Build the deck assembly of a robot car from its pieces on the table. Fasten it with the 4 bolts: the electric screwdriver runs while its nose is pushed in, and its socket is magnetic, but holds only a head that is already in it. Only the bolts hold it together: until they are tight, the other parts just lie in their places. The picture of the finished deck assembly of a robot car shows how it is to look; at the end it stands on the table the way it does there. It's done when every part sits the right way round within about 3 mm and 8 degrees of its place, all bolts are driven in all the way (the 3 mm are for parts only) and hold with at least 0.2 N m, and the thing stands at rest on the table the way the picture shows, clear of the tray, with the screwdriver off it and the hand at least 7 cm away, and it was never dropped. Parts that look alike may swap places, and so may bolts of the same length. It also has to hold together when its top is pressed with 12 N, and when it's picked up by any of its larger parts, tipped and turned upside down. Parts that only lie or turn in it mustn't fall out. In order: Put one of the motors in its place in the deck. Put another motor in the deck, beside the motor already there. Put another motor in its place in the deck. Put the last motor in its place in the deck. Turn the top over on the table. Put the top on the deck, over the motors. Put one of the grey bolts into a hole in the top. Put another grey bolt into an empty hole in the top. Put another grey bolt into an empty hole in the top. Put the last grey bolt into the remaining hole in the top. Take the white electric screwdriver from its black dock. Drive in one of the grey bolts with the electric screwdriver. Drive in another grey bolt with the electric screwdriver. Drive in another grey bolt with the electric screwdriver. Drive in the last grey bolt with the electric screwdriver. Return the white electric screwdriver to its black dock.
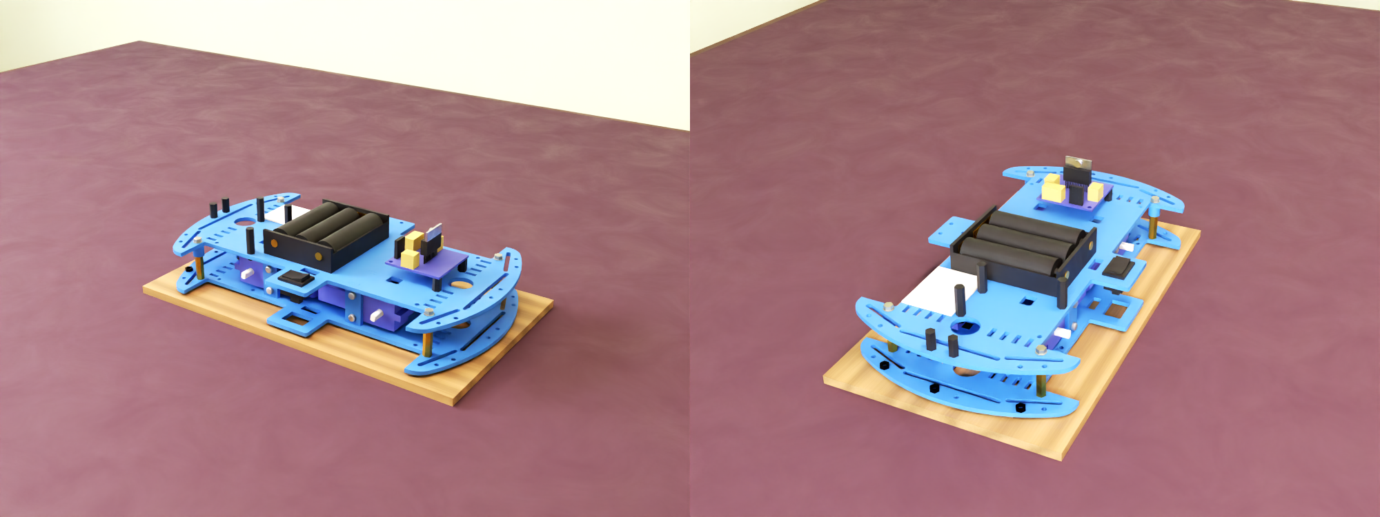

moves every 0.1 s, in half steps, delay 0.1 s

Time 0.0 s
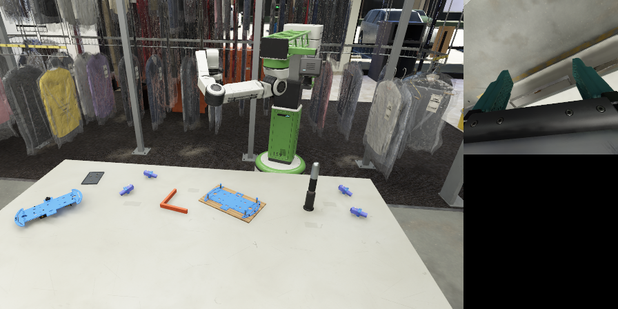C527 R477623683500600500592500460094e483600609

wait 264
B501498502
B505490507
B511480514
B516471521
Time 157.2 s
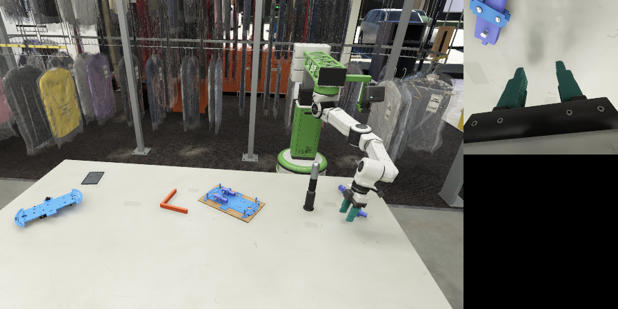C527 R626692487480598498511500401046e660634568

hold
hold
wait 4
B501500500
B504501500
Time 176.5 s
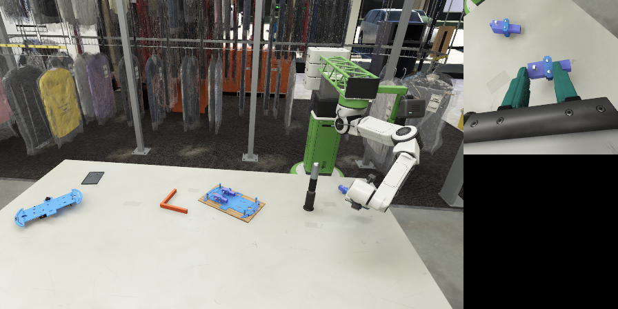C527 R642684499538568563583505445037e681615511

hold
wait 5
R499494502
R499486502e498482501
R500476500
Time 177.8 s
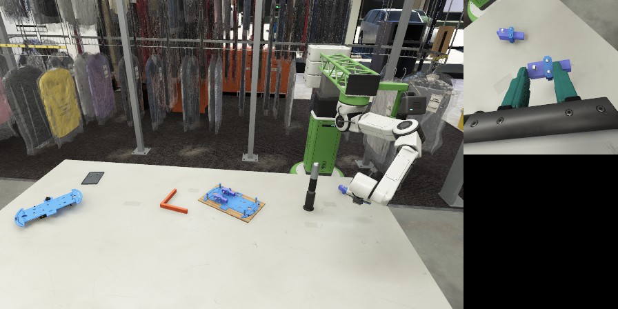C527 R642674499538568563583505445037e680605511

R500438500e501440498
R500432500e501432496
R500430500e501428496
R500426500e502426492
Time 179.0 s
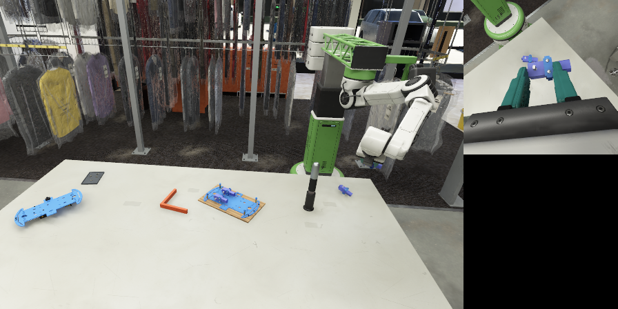C527 R642630499537568563583505445037e679562515

R500452500e514436469
R498458499e514444469
R498468499e514452469
R500476500e513460471
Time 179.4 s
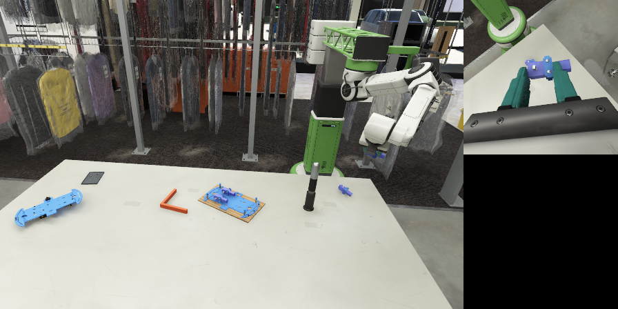C527 R642620499537568563583505445037e679553514

R500486500e513472472
Re512482474
Re510490480
Re509492484
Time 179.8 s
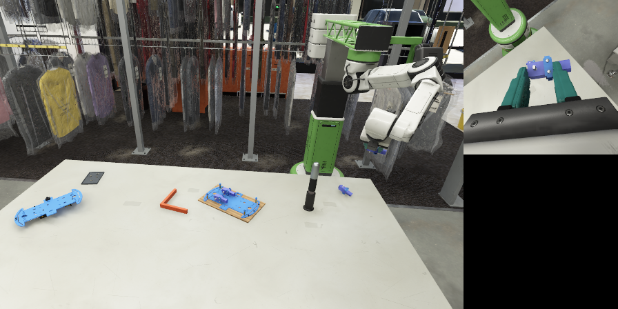C527 R642618499538568563583505445037e680550512

hold
hold
hold
hold
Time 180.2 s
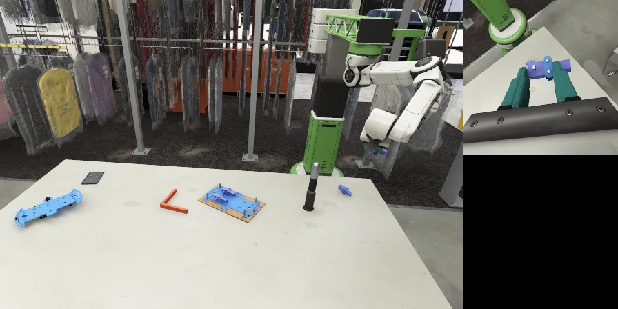C527 R642618499537568563583505445037e680549512

hold
B500497500
B501490500
B501482500
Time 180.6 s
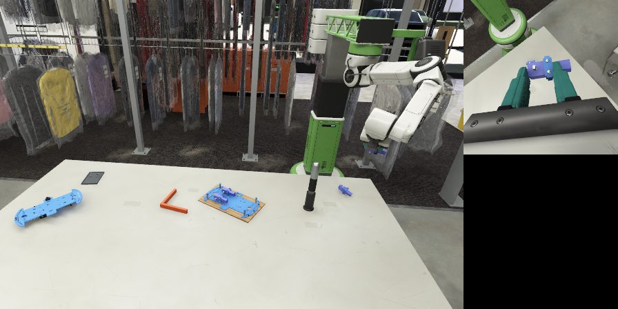C527 R641618499537568563583505445037e678549512

B501474499
R499498502 B501467499
B501461500
B502454500
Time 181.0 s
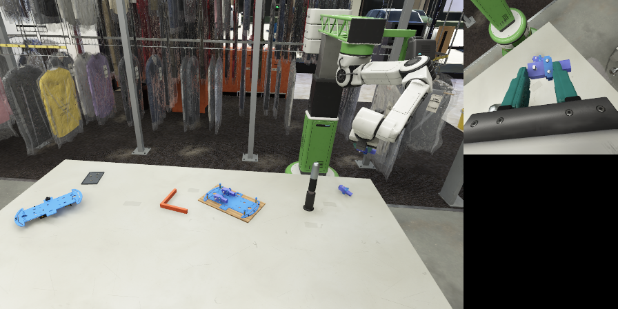C527 R628618499538568563583505445037e663549512

B502448499
B502444499
B503440499
B503437499
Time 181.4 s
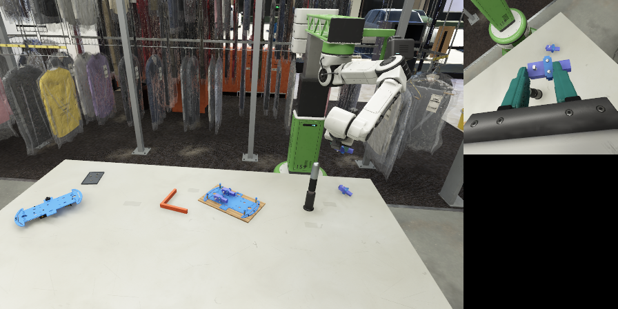C527 R604618501538568563583505444037e639549513

B503434499
B502433499
B502433499
B503433499
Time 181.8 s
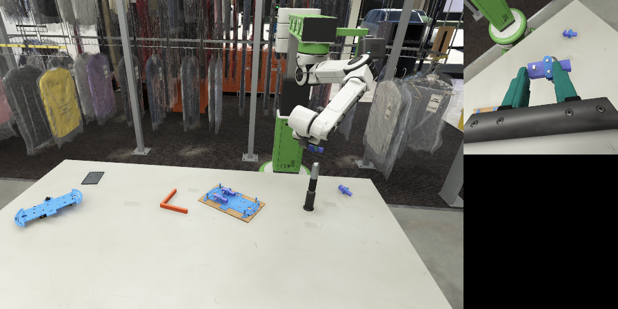C527 R574618502538568563583505444037e609549515

B503435499
B503438499
B502441499
B502445499
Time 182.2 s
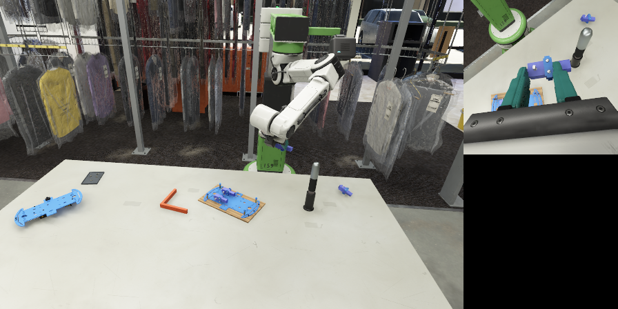C527 R546618503538568563583505444037e581549516

B502451499
B502457499
B502463499
B501470500
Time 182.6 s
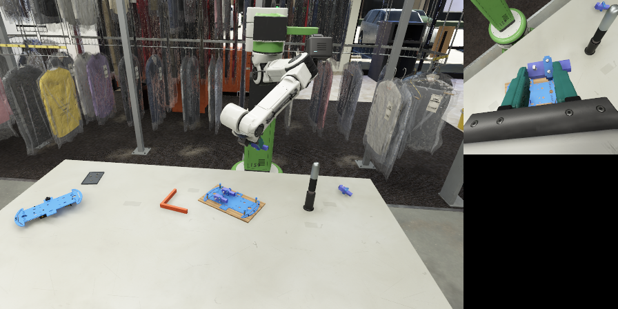C527 R524618505538568562582505444037e561549517

B501478500
B500486500
B500493500
hold
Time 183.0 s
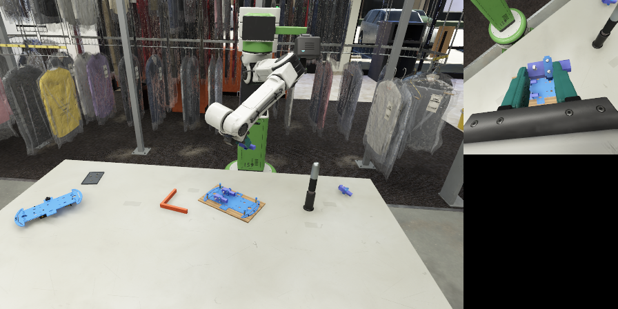C527 R516618505538568562582505444037e554549518

hold
hold
hold
hold
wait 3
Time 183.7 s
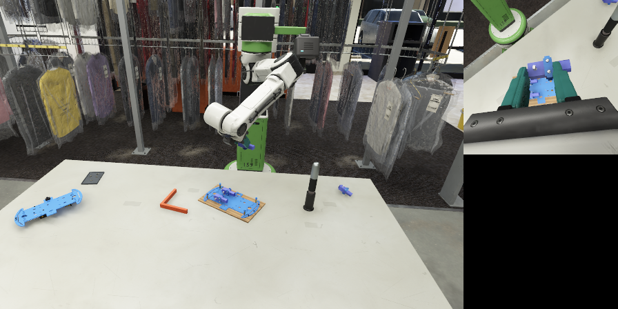C527 R516618505538568562582505444037e554549518

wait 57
R500500500
R500508500
R500520500
R499536502e500538500
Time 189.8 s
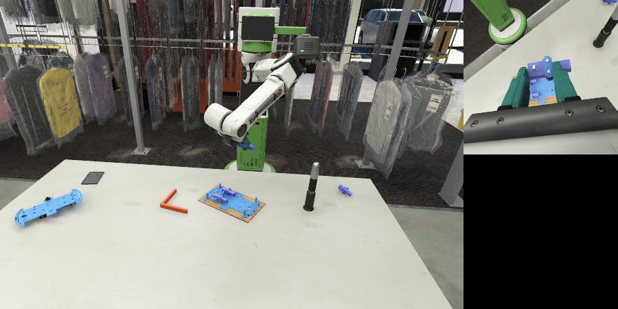C527 R516621505538568562582505444037e554551517

R499548502e501554502
R500556500e501562504
R500560500e498564506
R500564500e498566506
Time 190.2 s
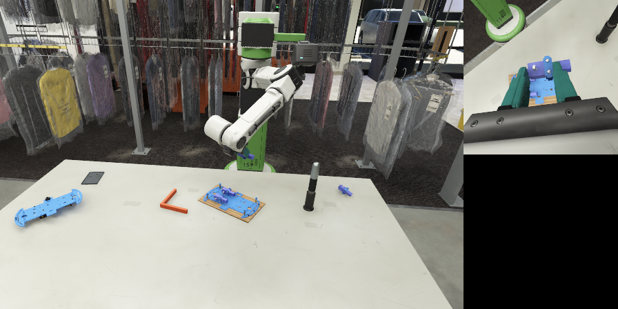C527 R516632505538568563582505444037e554563517

R500560500e498564508
R499554502e497558510
R500544500e497548510
R500530500e495534509
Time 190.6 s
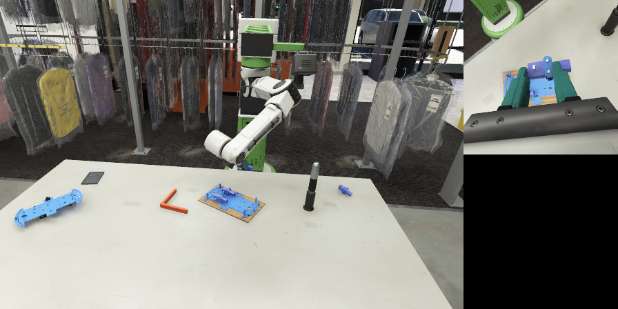C527 R516644505538568563582505444037e554575516

R500516500e495518509
hold
hold
hold
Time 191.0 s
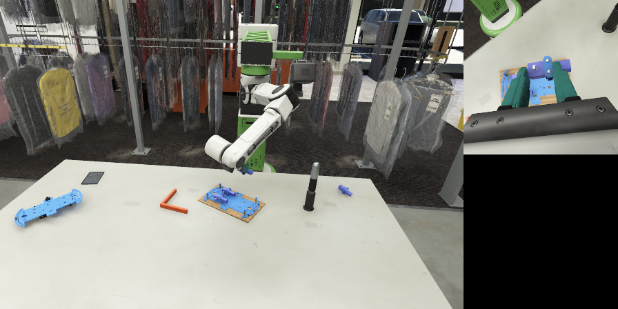C527 R516646505538568562582505444037e554577517

hold
hold
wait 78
R497504497498500501500
R492510493493502502500
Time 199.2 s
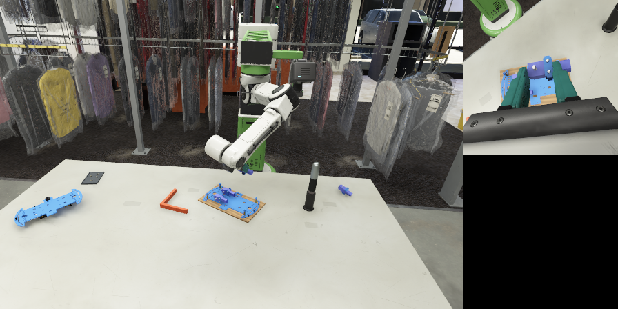C527 R516647505538568562582505444037e554577517

R486520485486504504500
R477530478481506507500
R468540467474508511500
R460546459466512515500
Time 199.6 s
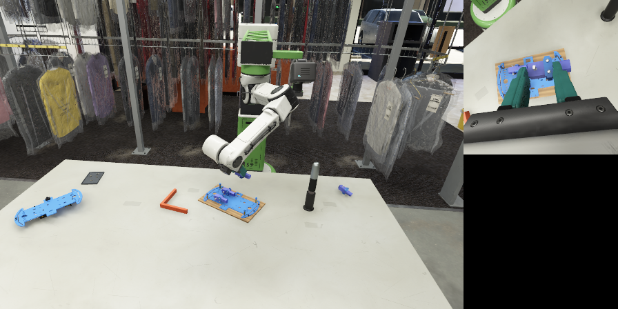C527 R512652501537576553580502440037e552579516

R450550451461514517500e484496497
R441552446456516520500
R431550444455516524500
R423544443456518526500
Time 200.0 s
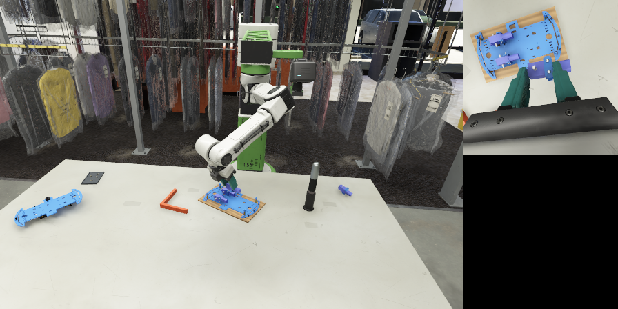C527 R499664489529594521573492432037e548579515

R417534443458520527500e480502498
R412524446458522529500
R406514451462522530500
R401504453463522531500e480504496
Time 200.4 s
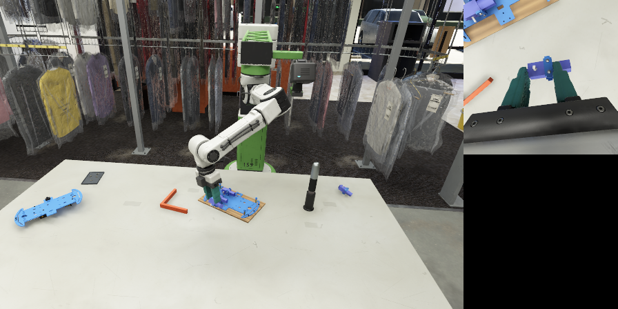C527 R483670478513599492565485425037e544580515

R400498459465522531500
R399492467467524534500e484504497
R403488475470522531500
R412480481475520528500
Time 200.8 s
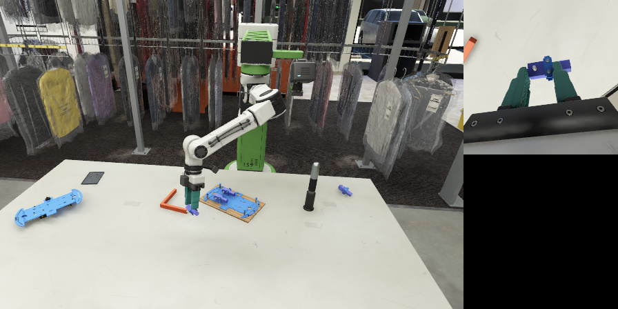C527 R462670470487594468556480419037e540582514

R426482488478518523500e488504498
R442486493482514519500
R455488497487510515500
R469492499493508510500
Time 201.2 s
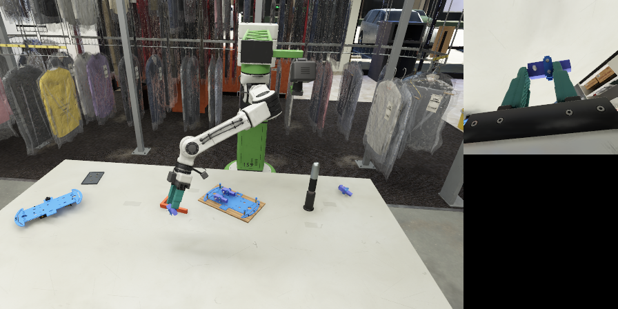C527 R447667467469585457549476416037e537583513

R482494499
R494498500498502501500
hold
hold
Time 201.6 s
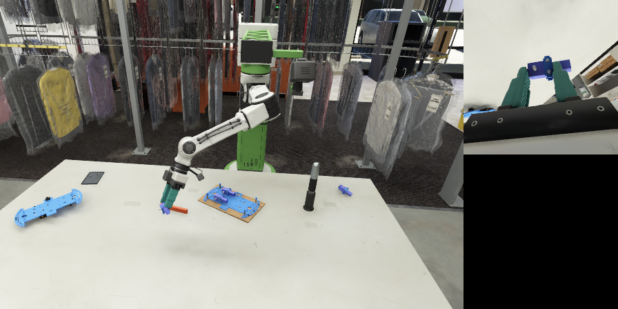C527 R443666467465583456548475416037e537584513

hold
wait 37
R498498499
R494498500498504501500e496496501
R483500501494512505500
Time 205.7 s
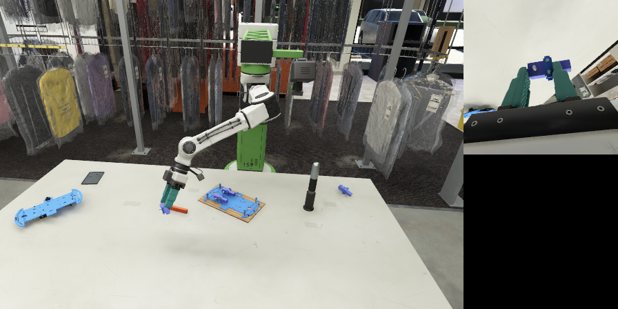C527 R443666467463582456546475415037e537583513

R469498505490518505500e492502500
R462496509485524508500e489496501
R457494516483530509500e487488502
R459492523484532510500e487482502
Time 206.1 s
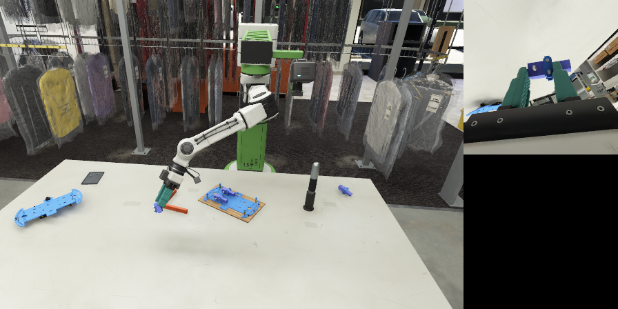C527 R436666469452576455533468411037e534583514

R457488533486534512500e480470504
R459490540485536514500e475464507
R461488547485538514500e474464509
R464486556487538515500e486476506
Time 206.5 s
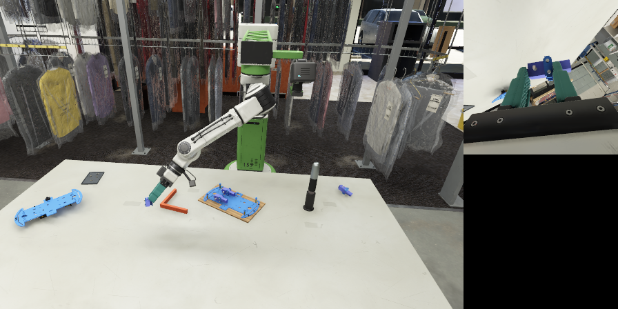C527 R426663477435566463512461409037e530576515

R469488562488540517500e504498499
R471486573488544519500
R474484590489550524500
R481484609491558529500e540542493
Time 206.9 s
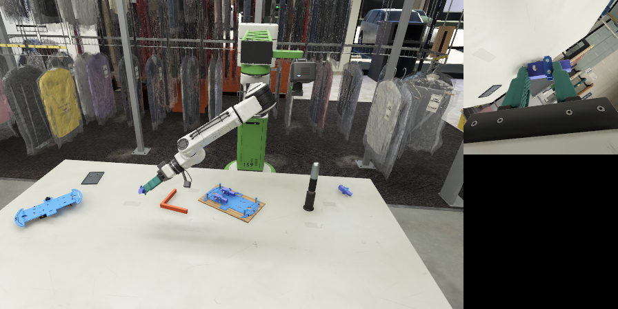C527 R420660492417553482489453413037e533579514

R493484625493564531500
R508486632495566530500e541552496
R520490625500562527500
R531494612503556524500e530550499
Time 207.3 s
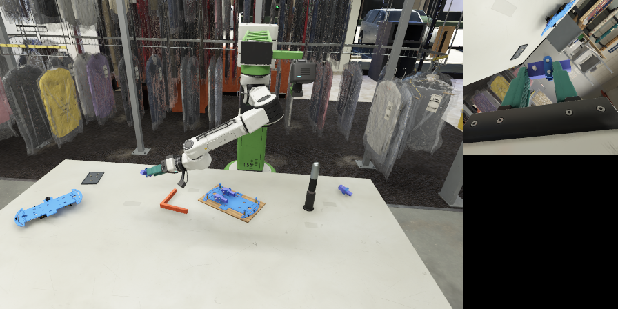C527 R421658522409531527459444428037e541589513

R535496597504548520500
R537498578505540516500e520542502
R533502564505532512500
R529498549505526510500
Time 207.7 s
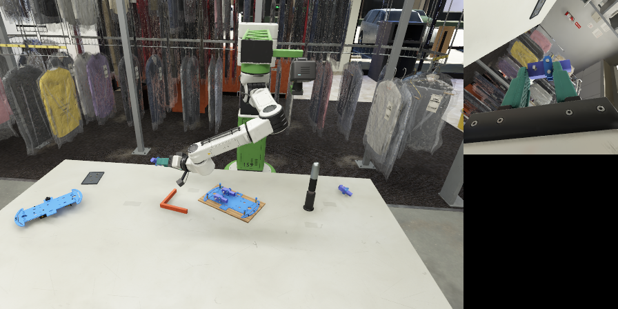C527 R428658537416521550448441438037e546598514

R521498534504520507500e506520502
R513502521503512505500
R505500510
R501500502
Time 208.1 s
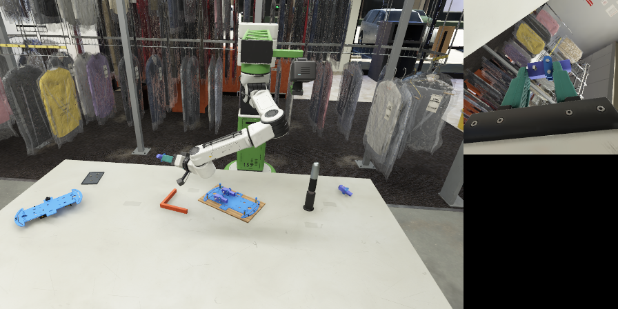C527 R431658542421517559445440443037e547601514

hold
hold
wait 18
R504494499498502499500
R512488495496506499500
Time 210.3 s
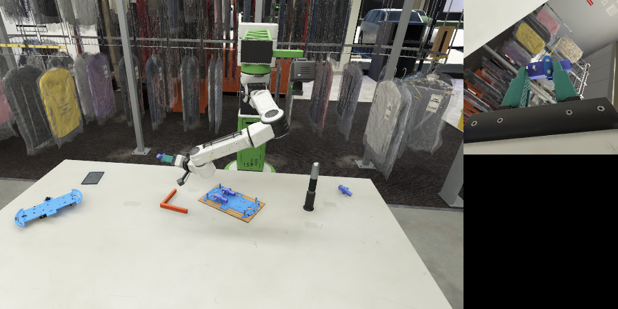C527 R431657542421517559444439443037e547600514

R522478490494510500500
R533468487492514500500
R547460483488522498500
R559456476484528497500
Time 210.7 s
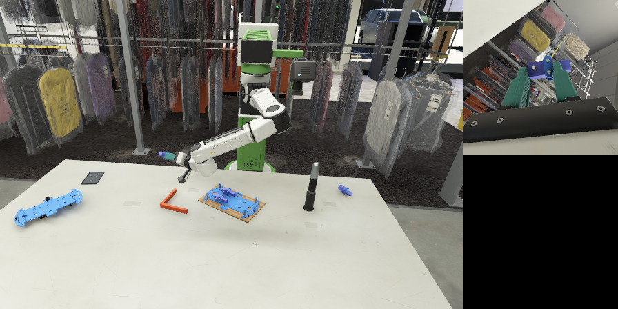C527 R437652540426521564440437451037e549591514

R573460468480534496500
R584464463477540493500
R592476459476542490500e495436509
R596488458475544486500
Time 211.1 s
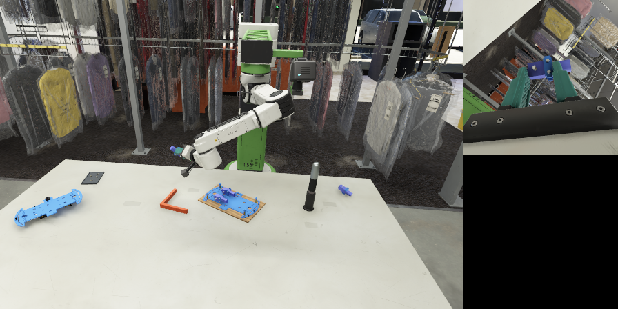C527 R453644533445534576428434478037e550577516

R599506455475544480500
R601520451474544475500
R602536447475542472500
R599546449476538470500
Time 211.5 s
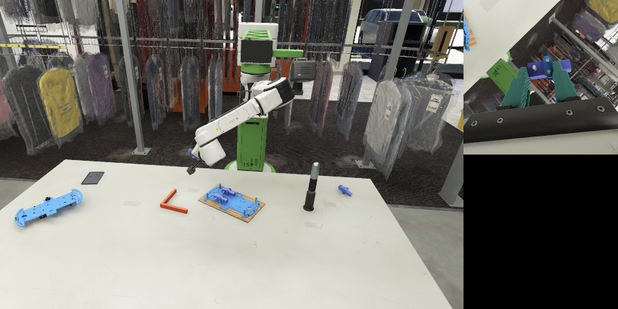C527 R474646523477555580417445513037e547570517

R594558451476534468500e484508497
R589566456474530467500
R581574460476526468500e483522493
R572578463478524468500e488538490
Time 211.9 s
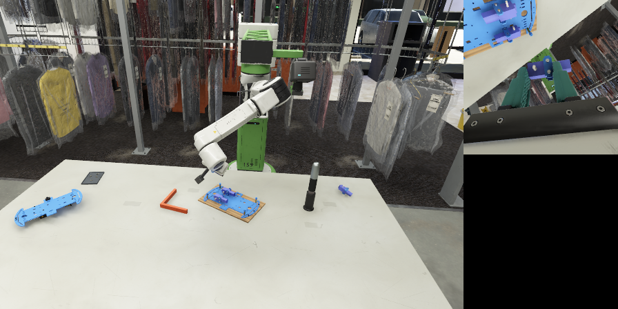C527 R494659513509569571414470540037e543572516

R562580467482518471500
R552576472484514476500
R542570479487510481500
R530564484490508486500e500552492
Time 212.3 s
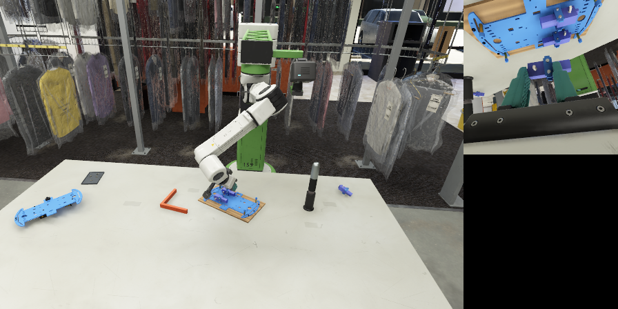C527 R507675507531573561416492553037e540580514

R518554489494506492500
R511542493497502495500
R504528499
R502518501
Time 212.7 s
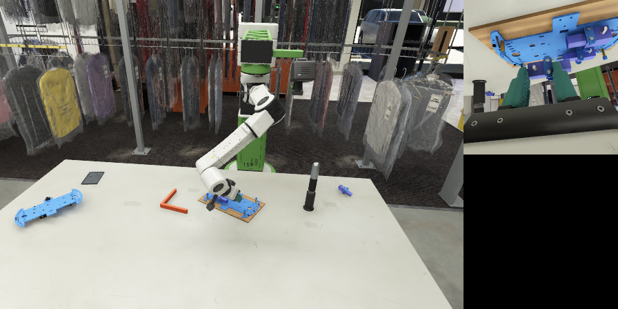C527 R510686504538573557417499556037e540589513

hold
R500502500
hold
hold
hold
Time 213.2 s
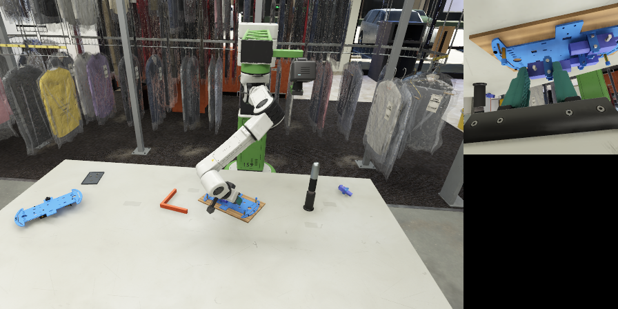C527 R510687504538573557417499556037e540590513

hold
hold
hold
hold
R500500500
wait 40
R500500500501502498500
R500504500506502495500
R501508498514502496500
R499512496520500496500
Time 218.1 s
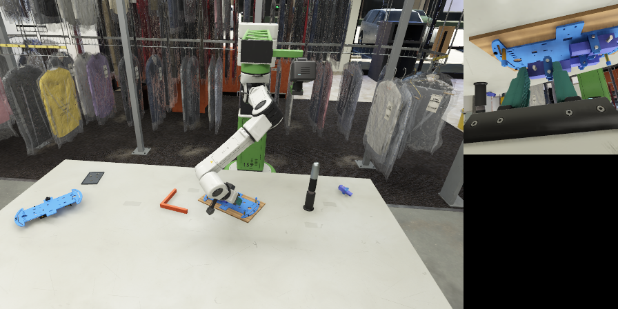C527 R511688504540570560418498557037e538593513

R499514498524500497500
R499516498524500497500
R500514500520500496500
R500512500514500496500
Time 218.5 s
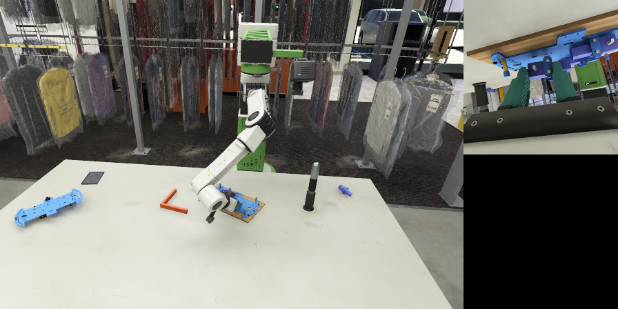C527 R510691503541558571417491555037e531605513

R502510501509500499500
R500508500
R500504500
R500502500500502500500
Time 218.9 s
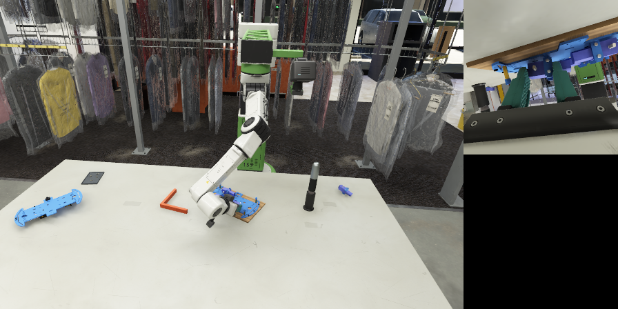C527 R510693503541555573417489555037e528608514

hold
R501500498
hold
R501502496
